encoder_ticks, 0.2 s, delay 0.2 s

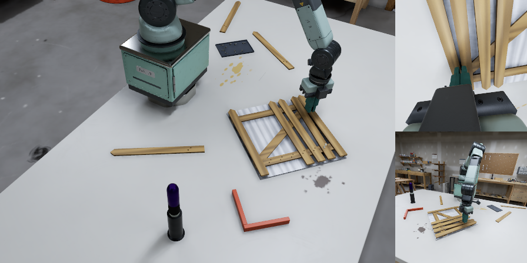R joints -29 61 -17 90 27 34 41, 505 131 52, -1 0 -100, -69 -72 0, 5. Camera 681 -920 958, -36 59 -72, 85 52 0
1721,2740,1858,3070,2361,2436,2509,5

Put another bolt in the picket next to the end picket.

1746,2721,1851,3066,2349,2459,2491,6
